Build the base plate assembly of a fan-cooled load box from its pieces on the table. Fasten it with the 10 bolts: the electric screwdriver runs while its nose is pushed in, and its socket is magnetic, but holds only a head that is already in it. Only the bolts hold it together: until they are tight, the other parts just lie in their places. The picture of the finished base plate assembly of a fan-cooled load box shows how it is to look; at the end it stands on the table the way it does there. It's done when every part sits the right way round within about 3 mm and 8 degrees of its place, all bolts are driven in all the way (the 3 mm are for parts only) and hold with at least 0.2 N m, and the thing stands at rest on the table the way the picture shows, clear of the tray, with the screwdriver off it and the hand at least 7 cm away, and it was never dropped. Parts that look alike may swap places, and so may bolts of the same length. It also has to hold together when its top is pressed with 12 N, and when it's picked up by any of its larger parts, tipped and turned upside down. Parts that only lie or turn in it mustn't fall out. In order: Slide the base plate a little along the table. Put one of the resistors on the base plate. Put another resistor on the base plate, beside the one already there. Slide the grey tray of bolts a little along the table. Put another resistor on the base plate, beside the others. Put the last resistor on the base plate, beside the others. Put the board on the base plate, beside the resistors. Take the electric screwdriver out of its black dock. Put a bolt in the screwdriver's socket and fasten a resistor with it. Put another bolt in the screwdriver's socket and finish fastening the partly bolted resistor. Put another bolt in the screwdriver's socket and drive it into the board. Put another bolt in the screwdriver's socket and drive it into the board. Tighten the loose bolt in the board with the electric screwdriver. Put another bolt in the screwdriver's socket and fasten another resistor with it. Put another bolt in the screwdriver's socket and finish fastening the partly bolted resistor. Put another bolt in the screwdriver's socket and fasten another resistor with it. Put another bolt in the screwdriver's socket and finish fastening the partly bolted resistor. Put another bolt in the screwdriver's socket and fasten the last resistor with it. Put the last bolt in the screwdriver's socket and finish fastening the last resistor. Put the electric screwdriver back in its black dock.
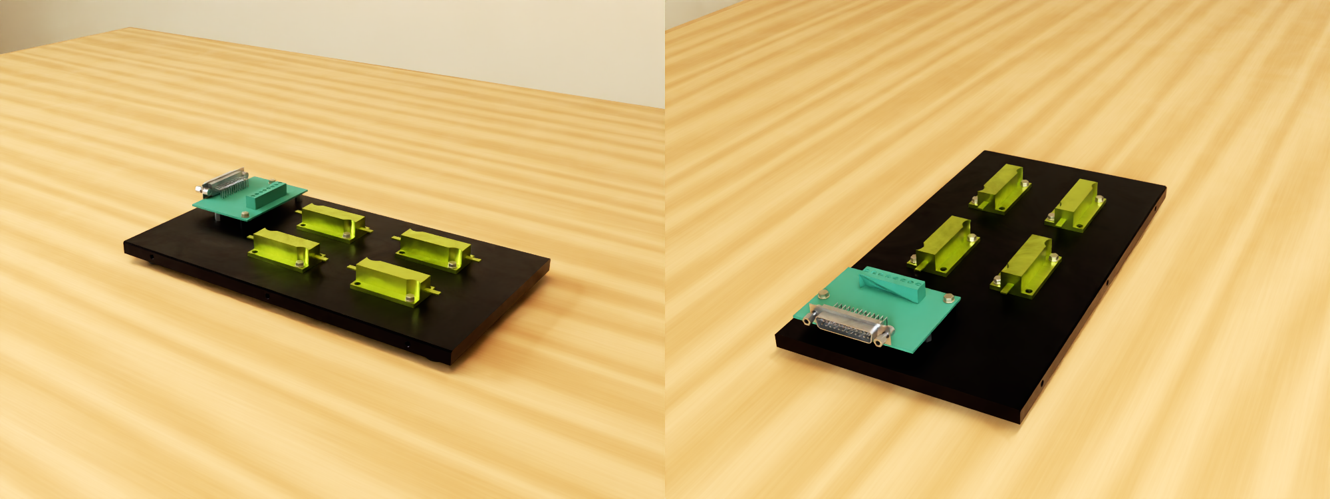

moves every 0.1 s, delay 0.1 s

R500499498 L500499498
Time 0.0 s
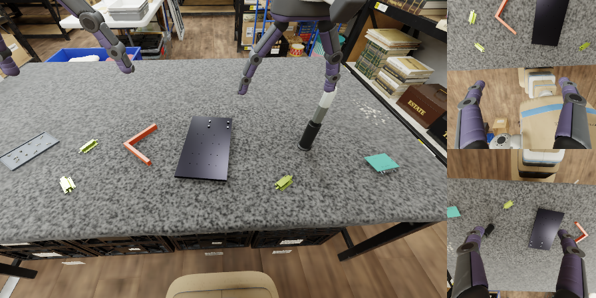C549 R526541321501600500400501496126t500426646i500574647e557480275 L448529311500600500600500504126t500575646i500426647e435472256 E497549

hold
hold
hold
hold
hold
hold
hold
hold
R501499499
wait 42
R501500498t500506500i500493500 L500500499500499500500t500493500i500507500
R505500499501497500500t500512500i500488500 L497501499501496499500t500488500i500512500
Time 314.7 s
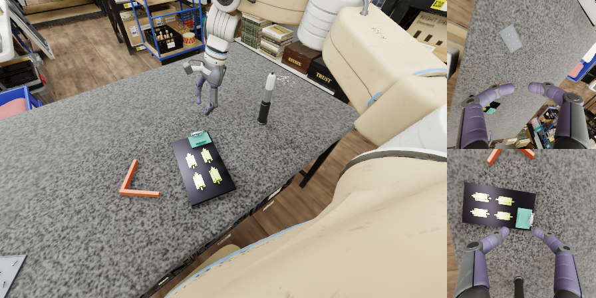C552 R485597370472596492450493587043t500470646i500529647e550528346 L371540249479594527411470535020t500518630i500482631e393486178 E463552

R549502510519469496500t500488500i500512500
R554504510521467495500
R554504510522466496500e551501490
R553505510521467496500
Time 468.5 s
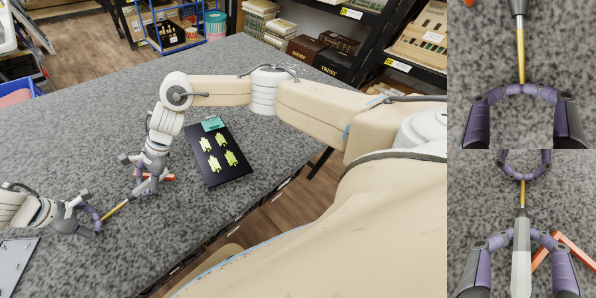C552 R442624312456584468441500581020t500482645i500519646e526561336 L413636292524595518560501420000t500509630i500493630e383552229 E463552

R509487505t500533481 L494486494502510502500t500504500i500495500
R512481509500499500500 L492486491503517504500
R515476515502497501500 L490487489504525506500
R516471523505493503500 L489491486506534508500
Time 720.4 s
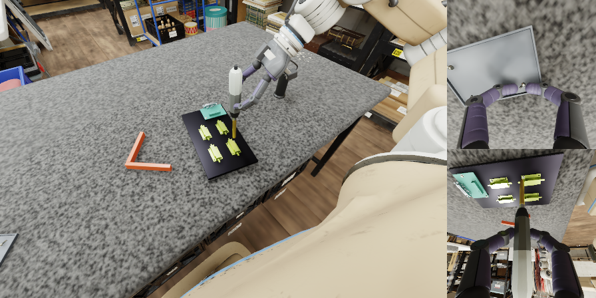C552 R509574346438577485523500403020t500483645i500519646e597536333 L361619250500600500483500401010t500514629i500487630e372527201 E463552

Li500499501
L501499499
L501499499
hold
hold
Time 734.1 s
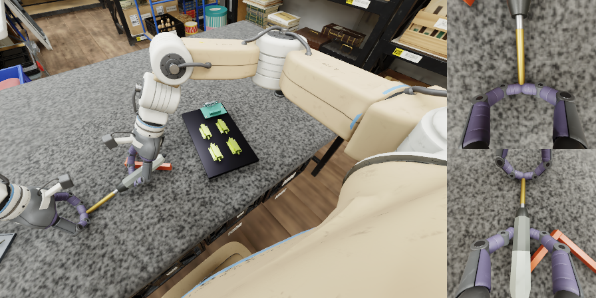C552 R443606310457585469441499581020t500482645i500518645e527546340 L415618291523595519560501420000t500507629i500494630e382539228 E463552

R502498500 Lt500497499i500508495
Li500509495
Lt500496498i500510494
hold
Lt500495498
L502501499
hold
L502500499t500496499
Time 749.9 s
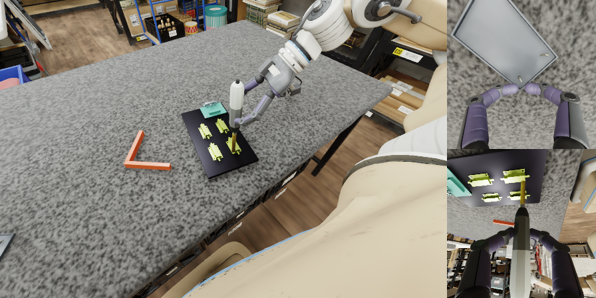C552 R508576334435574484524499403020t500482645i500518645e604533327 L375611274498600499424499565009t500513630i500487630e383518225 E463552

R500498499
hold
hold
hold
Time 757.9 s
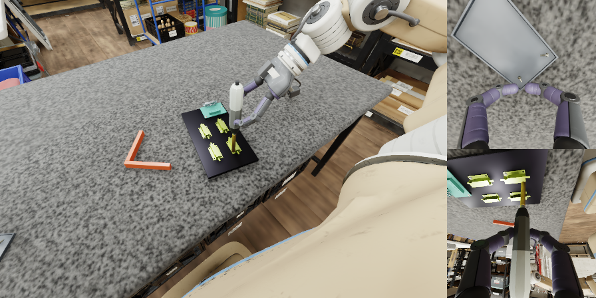C552 R508577335435574484524500403020t500482645i500518645e605533327 L375611275498600499424499565009t500513630i500487630e383518225 E463552

R500502498500500498500
hold
R501503498501500498500
R501503499
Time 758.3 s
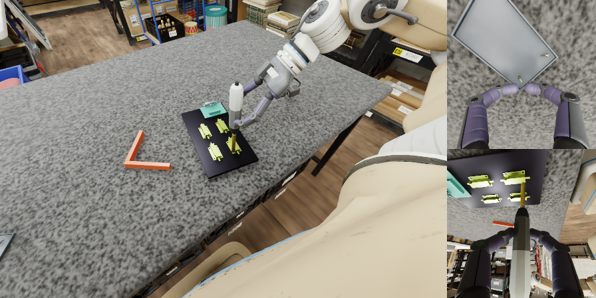C552 R508577335436575484524499403020t500482645i500518645e604533328 L375611275498600499424499565009t500513630i500487630e383518225 E463552

R500502499500500498500
R500502498500500498500
R500502498500500498500
R501503498500500498500
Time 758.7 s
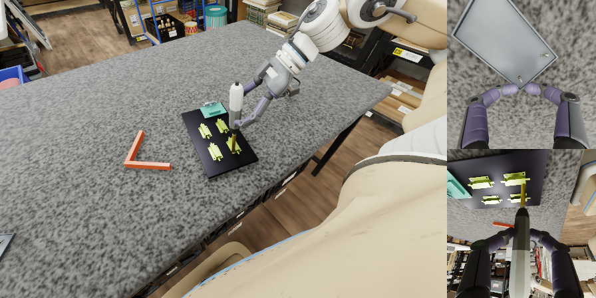C552 R508577335437576484524500403020t500482645i500518645e603533328 L375611275498600499424499565009t500513630i500487630e383518225 E463552

R501502498500500498500
R500502499501501498500
hold
R501503498500500498500
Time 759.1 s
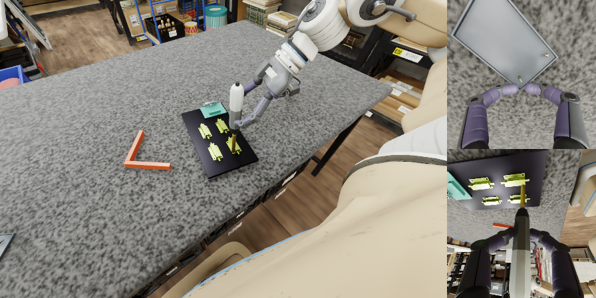C552 R508577335439577485523500403020t500482645i500518645e602532329 L375611275498600499424499565009t500513630i500487630e383518225 E463552

hold
hold
hold
hold
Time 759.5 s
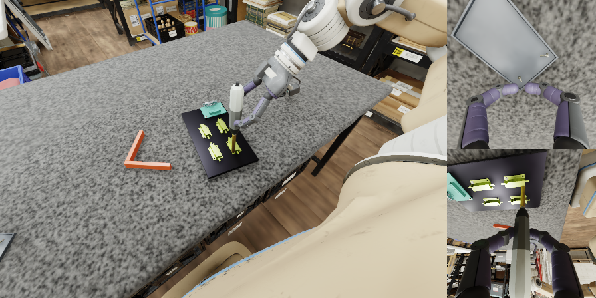C552 R508577335439578485523500403020t500482645i500518645e602532329 L375611275498600499424499565009t500513630i500487630e383518225 E463552

hold
R500502498500500500500
hold
R501503499500500500500
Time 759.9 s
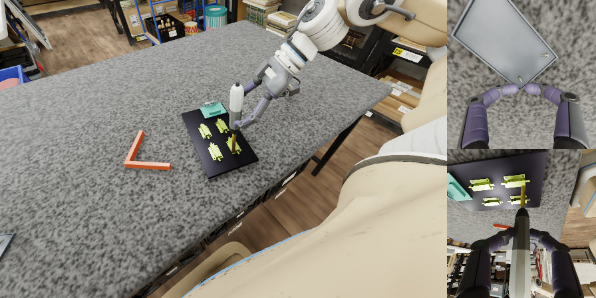C552 R508577335439578485523500403020t500482645i500518645e602532329 L375611275498600499424499565009t500513630i500487630e383518225 E463552

R501503499
R501502498500500500500
R500502498
R500503499500500500500
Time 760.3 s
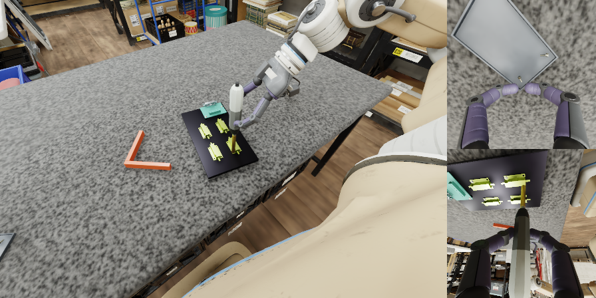C552 R508578335438577485524500403020t500482646i500518645e603532329 L375611275498600499424499565009t500513630i500487630e383518225 E463552

R501503499t500534481i500456473
Ri500456472
hold
Ri500455471
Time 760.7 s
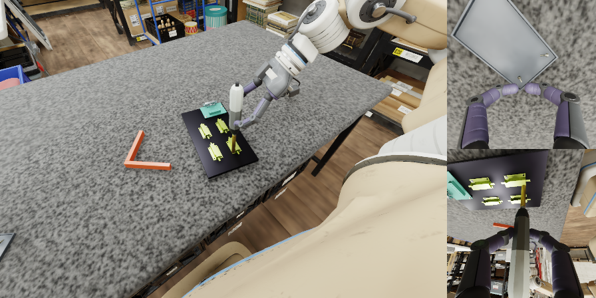C552 R508578335438577485524500403020t500482646i500518645e603533329 L375611275498600499424499565009t500513630i500487630e383518225 E463552

hold
hold
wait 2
Re488531510
R500502499 L501500499t500498500i500502500
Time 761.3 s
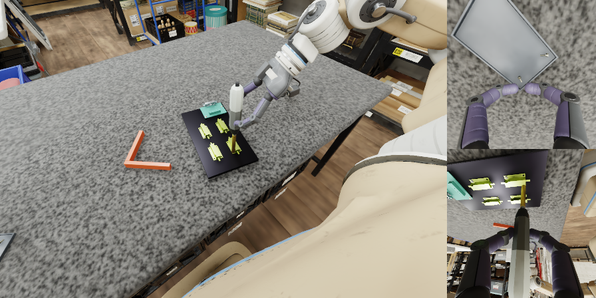C552 R508577335438577485524500403020t500482646i500518645e603532329 L375611275498600499424499565009t500513630i500487630e383518225 E463552

R502500499t500534481i500456472 L502502500t500495498i500506497
R500498500 L502501502t500491495i500513492
R500494499 L503504501500499500500t500486491i500521486
R499491499 L503505500t500487492i500518488
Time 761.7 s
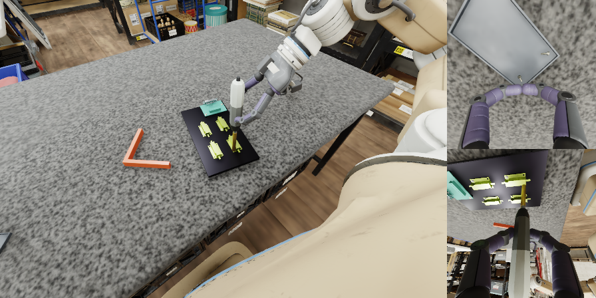C552 R509574334438577485524500403020t500482645i500518645e600537330 L376610275498600499424499565000t500507627i500495626e383517225 E463552

R499487500500500500500i500455471 L502505499t500486491i500521485
R500485500 L501502499t500485490i500522483
R500487498t500533481 L501500499t500484490i500524482
R500492498 Lt500484489
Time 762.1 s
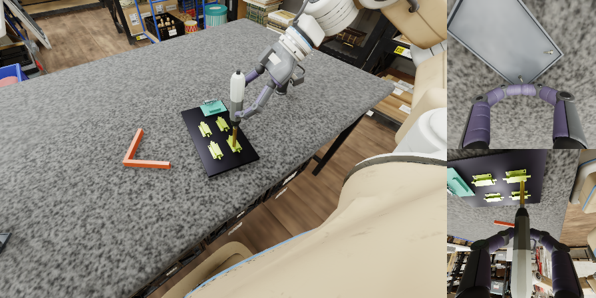C552 R509570335438577485523500403020t500482645i500519646e599537332 L377612275498600499424499565000t500505627i500495627e383518226 E463552

Li500525481
Lt500484488i500525480
hold
Lt500483487i500526479
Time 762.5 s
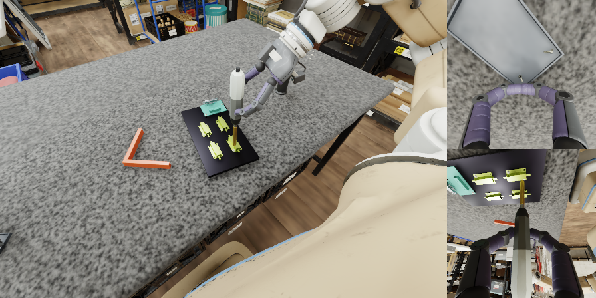C552 R509569335438577485523500403020t500482645i500519646e598536332 L377612275498600499424499565000t500505628i500495628e383518226 E463552

hold
hold
L500500498
L500501498
L500502498
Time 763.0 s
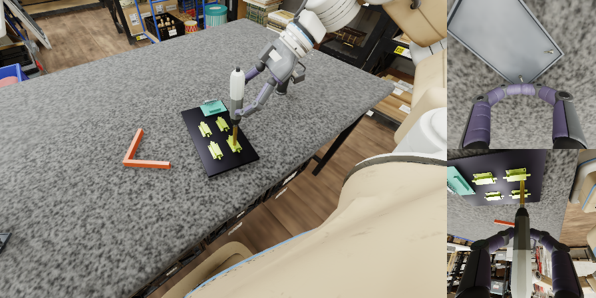C552 R508569335438577485524500403020t500482645i500519646e598536332 L377612275498600499424499565000t500505628i500495629e383518226 E463552

L500503499e498509501
L500503499
Ri500454470 L500504498
L500503499
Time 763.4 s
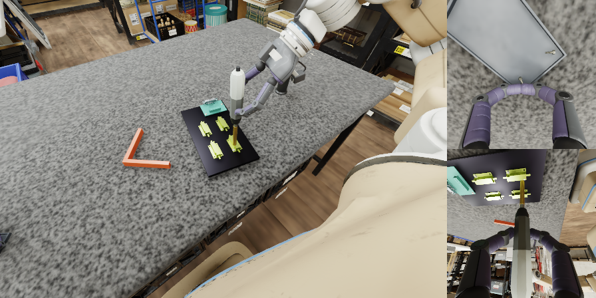C552 R509569335438577485524500403020t500482645i500519646e598536332 L377613275498600499424499565000t500505628i500495629e382520225 E463552

L500503499
L500499499
hold
hold
hold
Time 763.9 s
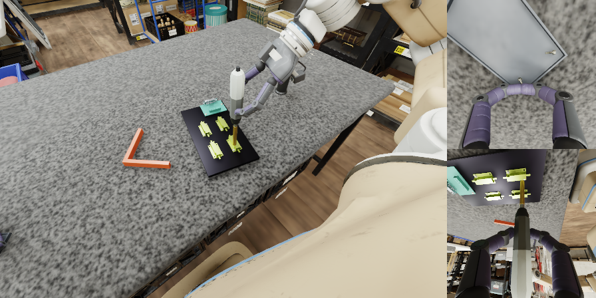C552 R508569335438577485524500403020t500482645i500519646e598536332 L377614275498600499424499565000t500505628i500495629e382521226 E463552

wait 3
Rt500533482
L500499498
L499500497
L497500495
L496500493
L495500492
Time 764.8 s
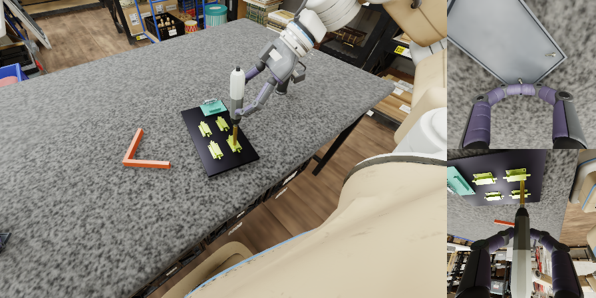C552 R509569335438577485524500403020t500482645i500519646e598536332 L376614274498600499424499565000t500505628i500495629e382521225 E463552

L494500492
L494500492
L494500492
L495500493
